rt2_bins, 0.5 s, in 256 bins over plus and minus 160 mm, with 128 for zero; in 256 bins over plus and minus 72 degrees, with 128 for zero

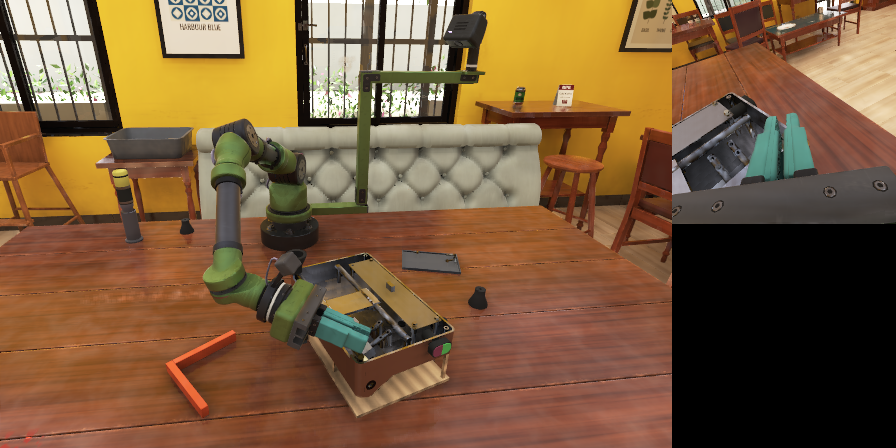R 615 92 136, 37 88 -28, 92 -39 0, 8. Camera 1075 -6 535, -90 12 -42, 13 99 1

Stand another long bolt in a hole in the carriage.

0 127 126 127 133 126 128 254
